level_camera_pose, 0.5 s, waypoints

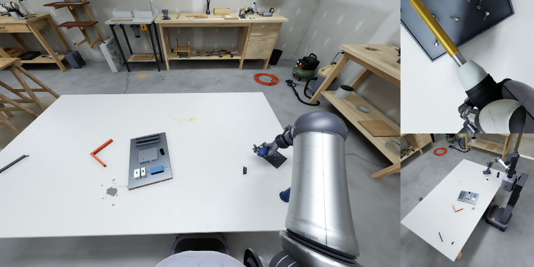R 283 581 407, -75 40 52, 9 85 -52, 0, tips 14 55 99, 18 60 105, 4 32 102, -10 45 101. Base. Head 0 50. Camera 1438, 0 76 65, 100 0 0
R571645352425540552509585448000t500500500i500500500m500500500r500500500 B500500500 E500500

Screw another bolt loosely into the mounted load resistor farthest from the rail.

R569656349420543541527588461000t503514491i499493498m500496498r500502501
